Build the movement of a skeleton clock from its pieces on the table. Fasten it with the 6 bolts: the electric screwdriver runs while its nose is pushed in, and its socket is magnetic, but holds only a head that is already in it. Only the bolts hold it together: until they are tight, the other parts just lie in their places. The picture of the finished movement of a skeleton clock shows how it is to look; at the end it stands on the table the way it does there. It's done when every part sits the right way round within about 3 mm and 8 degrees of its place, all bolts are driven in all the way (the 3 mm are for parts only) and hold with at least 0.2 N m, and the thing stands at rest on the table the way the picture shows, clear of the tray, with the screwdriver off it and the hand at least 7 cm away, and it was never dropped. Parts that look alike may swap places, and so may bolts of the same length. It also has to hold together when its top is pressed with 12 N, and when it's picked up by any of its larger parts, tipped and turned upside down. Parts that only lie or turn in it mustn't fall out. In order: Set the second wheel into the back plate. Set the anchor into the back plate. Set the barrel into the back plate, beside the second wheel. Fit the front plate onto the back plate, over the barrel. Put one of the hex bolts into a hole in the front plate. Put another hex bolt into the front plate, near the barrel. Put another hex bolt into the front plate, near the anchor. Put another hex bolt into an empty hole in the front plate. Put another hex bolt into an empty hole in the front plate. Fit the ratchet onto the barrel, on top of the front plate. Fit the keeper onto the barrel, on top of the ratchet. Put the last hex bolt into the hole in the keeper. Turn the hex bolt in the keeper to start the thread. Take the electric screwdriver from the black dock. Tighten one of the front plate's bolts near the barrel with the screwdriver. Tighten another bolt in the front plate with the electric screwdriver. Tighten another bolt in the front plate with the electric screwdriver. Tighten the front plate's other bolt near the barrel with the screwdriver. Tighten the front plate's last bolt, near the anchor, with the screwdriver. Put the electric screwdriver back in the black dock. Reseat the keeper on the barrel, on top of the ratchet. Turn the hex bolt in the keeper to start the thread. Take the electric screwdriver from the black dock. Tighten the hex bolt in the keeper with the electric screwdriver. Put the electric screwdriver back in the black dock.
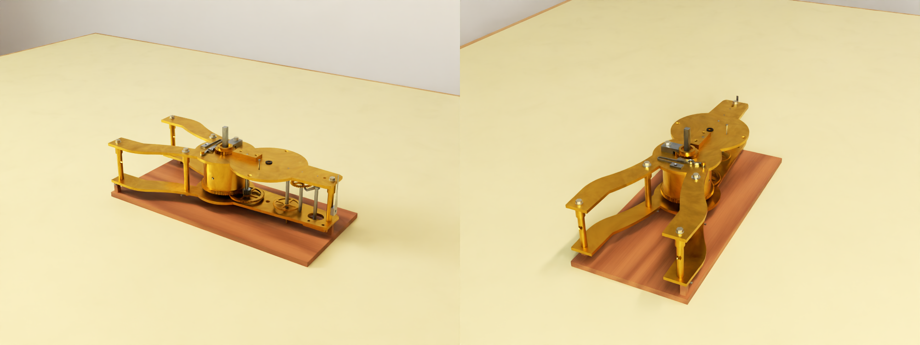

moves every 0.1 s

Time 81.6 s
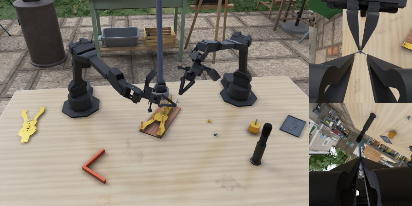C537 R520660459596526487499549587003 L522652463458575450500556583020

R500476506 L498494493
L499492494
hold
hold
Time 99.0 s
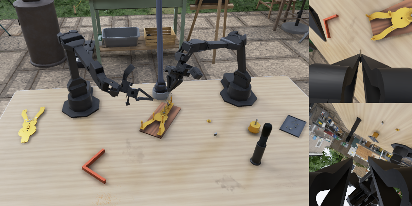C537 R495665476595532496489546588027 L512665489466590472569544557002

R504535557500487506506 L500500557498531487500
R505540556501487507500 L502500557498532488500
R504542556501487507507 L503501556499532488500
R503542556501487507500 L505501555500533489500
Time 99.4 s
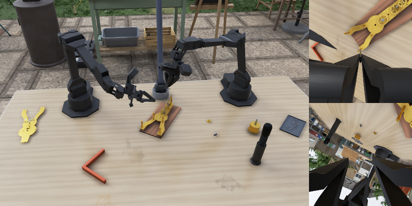C537 R496678491592539508474543586038 L512670504473595481589532533002

R501543556501487507506 L506503554500533489500
R498542556501487507500 L508503553500533490500
R496540556500487507507 L510505552501532490500
R494538554500488507500 L511508551501533490500
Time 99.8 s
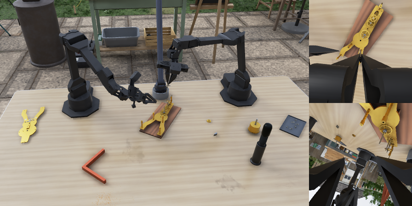C537 R496694511585548523456539581053 L514677522485599492599514494002

R492534550500488507506 L512512548502532491500
R492529543500490506500 L512517545502531492500
R492523534499491505507 L511524539502527493500
R494516525499494503500 L508534530502521494500
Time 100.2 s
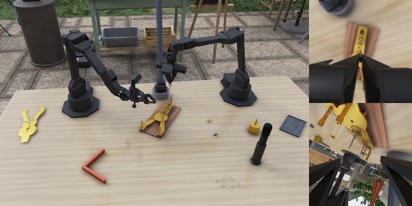C537 R493704525578554532444535575066 L517686536497600499592502461002

R496509517500496502500 L505540521502515496500
R498504509 L502542512
R500500505500499500500 L500543506
L499538503
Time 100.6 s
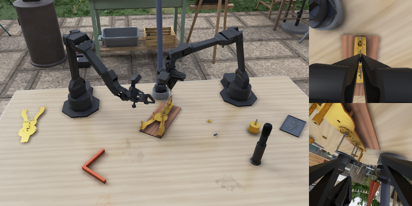C537 R492707529575556535441534573066 L519700540502600501587499450002

R501498502 L498532503
L498524503
L497516503
hold
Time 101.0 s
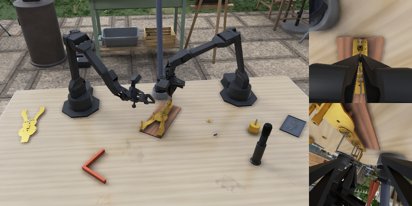C537 R492707529575556535441534573066 L519710540502600501587499450002

hold
hold
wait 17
L498497503
L498499503
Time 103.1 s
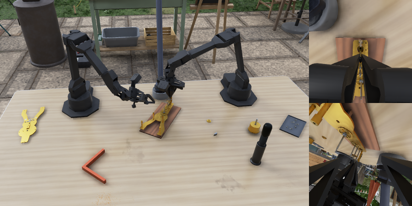C537 R492707529575556535441534573066 L519711540502600501587499450002

L498502503
L498504503
L498504502
R501497501 L499502502
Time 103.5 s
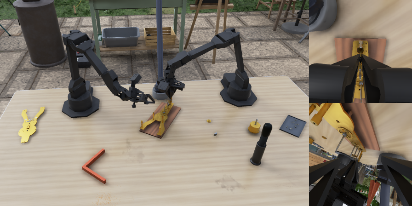C537 R492708529575556535441534573066 L519713540502600501587499450002

L499501502
L499500502
hold
hold
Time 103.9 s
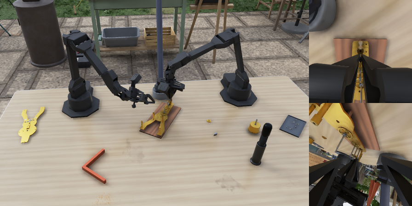C537 R492708529575556535441534573066 L519714541501600501587499450002

L498498501
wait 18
L498498501500501500514
L498498501500501500509
hold
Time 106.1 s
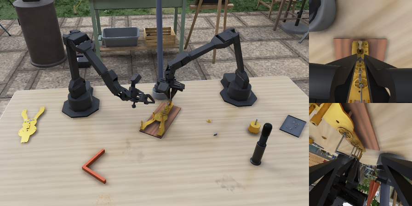C537 R492708529575556535441534573066 L519714540502600501587499450011

hold
L498498502500501501500
L497495501
L496491500
L495489500
L495490499
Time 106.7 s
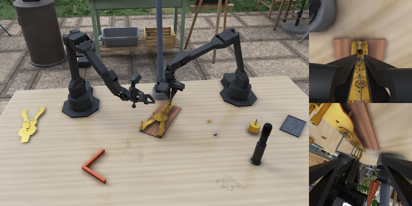C537 R492708529575556535441534573066 L519714541503600501586498450011

L494490499
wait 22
L495493499
hold
hold
hold
hold
hold
hold
hold
hold
hold
hold
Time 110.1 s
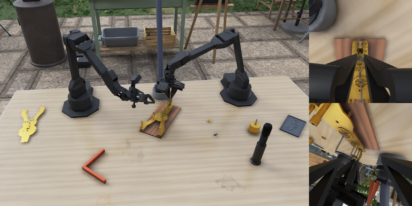C537 R492708529575557535441534573066 L519713541503600501586498450011

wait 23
L495491499
L495484499499500504500
L495475499499500505500
L495467498
L496459496
L500453490498497506500
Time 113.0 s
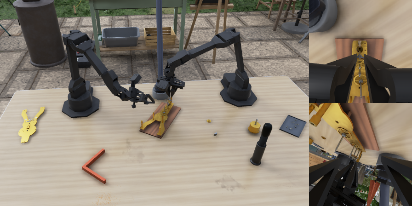C537 R492708529575557535440534573066 L519710541503600501586498449011

L506451482499494505505
L516453469499489504500
L526456457499485503506
L534461448498482504500
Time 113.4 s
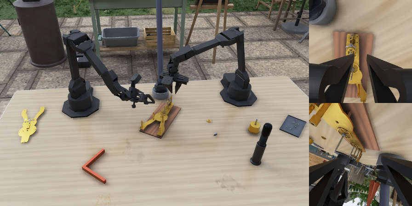C537 R492708529575557535440534573066 L524700534503600502590498456020

L540464444498480504507
L546470445498479504500
L550475447498478503507
L553480450498478503500
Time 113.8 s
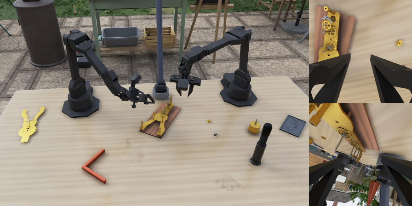C537 R492708529575557535440534573066 L535694519502600501596499474032

L556483453498477503508
L558485456498477503500
L560487459498477503507
L562488463498477503500
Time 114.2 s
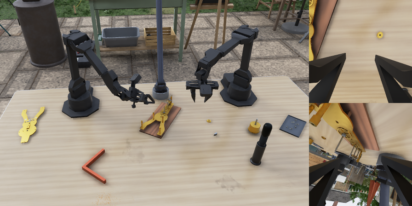C537 R492708529575557535440534573066 L555691503501600501600499500049

L564490467497476502507
L565492471497476502500
L567494475497476502504
L569496480497475502500
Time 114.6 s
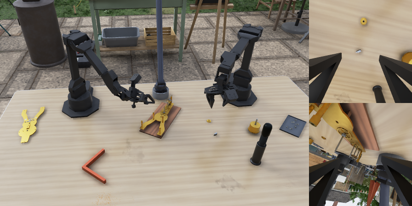C537 R492708529575557535440534573066 L575691493500600501597500525060

L570497484497475502500
L571498490497474501500
L571499495497475501500
L570500499497475501500
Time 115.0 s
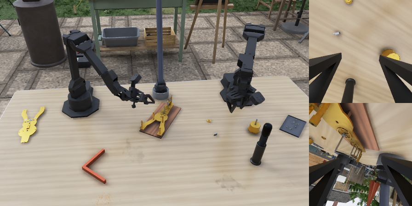C537 R492708529575557535440534573066 L597693489500600501586500551060

L568500503497475501500
L560500506497477501500
L550499508497481500500
L536498507497486500500
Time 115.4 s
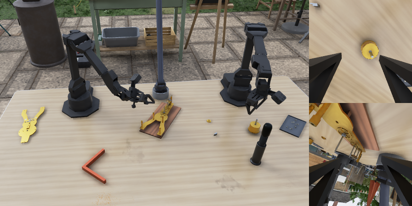C537 R492708529575557535440534573066 L615695490499600500573500569060

L525497506497490500500
L515496503
L508494501497496500500
hold
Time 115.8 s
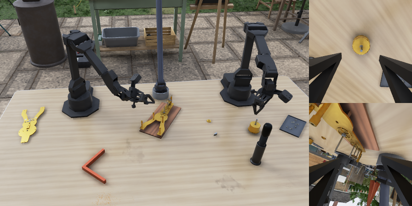C537 R492708529575557535440534573066 L623696492500600500565501576060

hold
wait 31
L501494499
L501497499498502500500
L501500499499507500488
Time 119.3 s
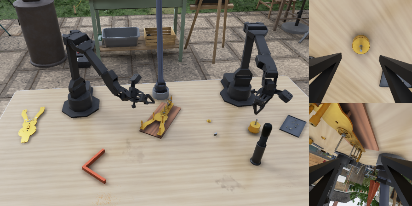C537 R492708529575557535440534573066 L623696492500600499566501575060

L501503499500513500500
L502505499500518500475
L503508499500521500500
L503510499499521500484
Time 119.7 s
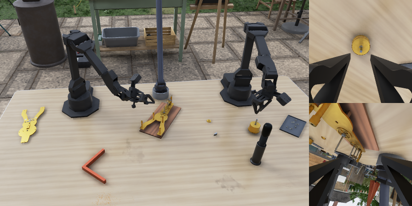C537 R492708529575557535440534573066 L623698492500600500580500560028

L503513499499517500500
L503516498499512500500
L502517498500507500500
L502516498
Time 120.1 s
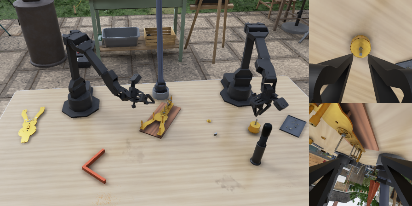C537 R492708529575557535440534573066 L624703492500600500587500549024

L502511499
hold
hold
L502500499499500500500
hold
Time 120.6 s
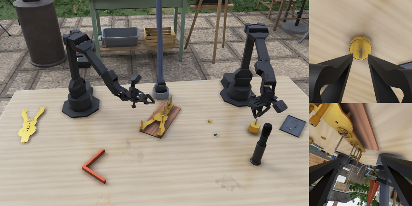C537 R492708529575557535440534573066 L624706492500600500588500548024

hold
hold
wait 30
L501502499
L501506499
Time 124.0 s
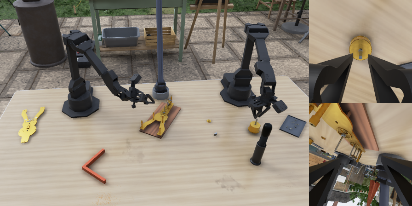C537 R492708529575557535440534573066 L624707492500600500588500548024

L501509499
L501509498
L501508498
L501506498
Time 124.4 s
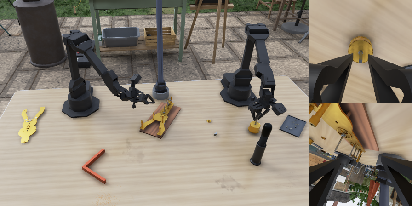C537 R492708529575557535440534573066 L624710492500600500588500548024

L501504499
L501502499
L502501499
hold
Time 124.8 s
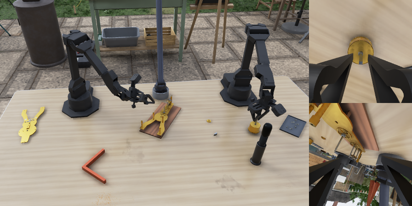C537 R492708529575557535440534573066 L624711492500600500588500548024

hold
hold
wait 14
L501498499499500500476
hold
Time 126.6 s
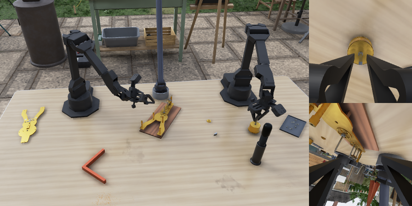C537 R492708529575557535440534573066 L624711492500600500588500548019

hold
hold
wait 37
R501497495500501498500 L501493497498500500500
R498499489500504499500 L501484495496500500500
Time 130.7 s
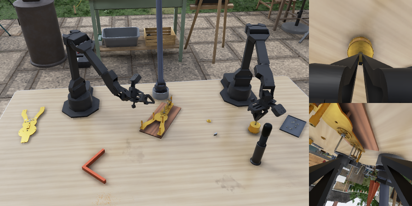C537 R492708529575557535440534573066 L624712492500600500588500548004

R494503477500508499500 L500476494
R490506464500512499500 L499467493495500500500
R487508456500514499500 L495461488495499500500
R485507454500515499500 L489457484497498500500
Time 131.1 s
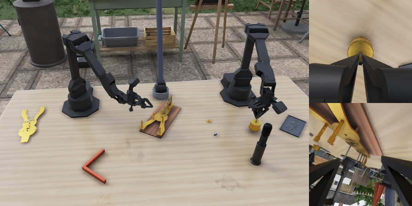C537 R490710523577556529446534577066 L624708492500600501588500548004

R485506460500514499500 L480452478498497501500
R488504470500511499500 L469447471498496501500
R492502481500507499500 L460447467498495501500
R496500489 L452448466499494501500
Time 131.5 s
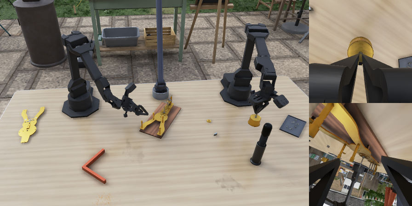C537 R485712511581556518458534584066 L617693485500600501585500553004

L445451467499493501500
L440454470499493502500
L436459475499493502500
L433462480499493502500
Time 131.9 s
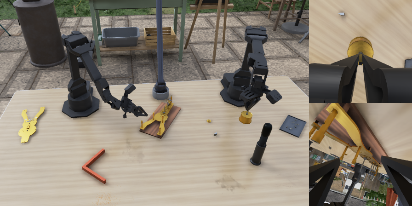C537 R484713510581556517459534585066 L600681476499600503580499561004

L430466485499492501500
L429470490499492501500
L427473496499493501500
L426476501500493501500
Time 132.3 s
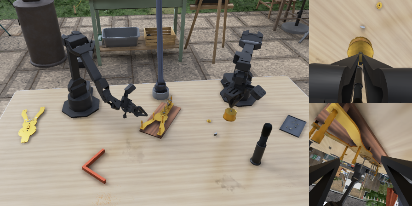C537 R484713510581556517459534585066 L581675472499600504574498567004

L426480507500493501500
L426483513500493501500
L428486519499493500500
L429489525499493500500
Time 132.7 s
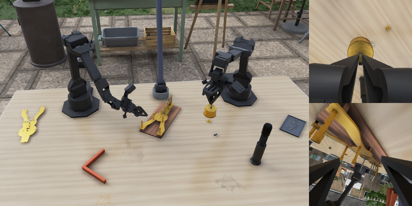C537 R484713510581556517459534585066 L556671475500600506566495575004

L432492530499493500500
L434495534499493500500
L437498538499493501500
L439502542499494501500
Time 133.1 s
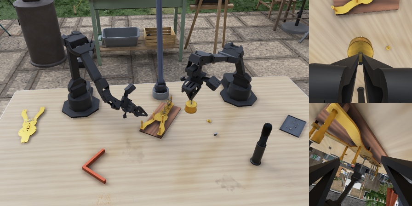C537 R484713510581556517459534585066 L538672483502600507560493580004

L442505545499494501500
L445507547499494500500
L448510548499494500500
L450514548499494501500
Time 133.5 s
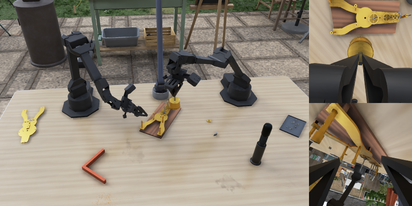C537 R484713510581556517459534585066 L518678498504600508552491585004

L457519544499495501500
L464523538500496501500
L475521527499497502500
L485518516499498503500
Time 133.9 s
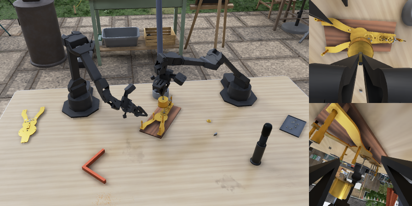C537 R484713510581556517459534585066 L506687511505599509547490587004

L492516507498499504500
L496512502
L498506501
L498502501
